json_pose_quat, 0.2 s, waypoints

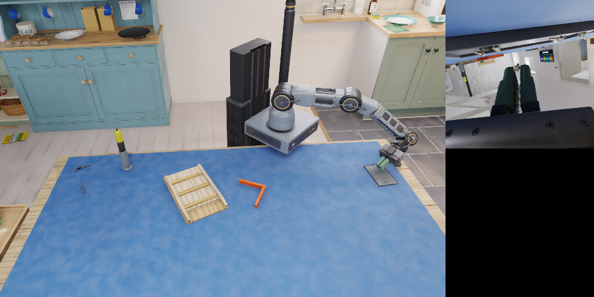R 568 110 49, -18 -86 -47, 98 -22 2, 6. Base. Camera 861 -1249 1085, -56 56 -61, 72 69 -3
{"arm": {"position": [0.568, 0.110, 0.049], "rotation": [0.329, 0.671, 0.533, -0.397], "gripper": 0.006}, "base": [0.000, 0.000, 0.000]}

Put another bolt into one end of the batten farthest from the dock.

{"arm": {"position": [0.528, 0.050, 0.086], "rotation": [0.322, 0.737, 0.467, -0.368], "gripper": 0.000}, "base": [0.000, 0.000, -0.001]}
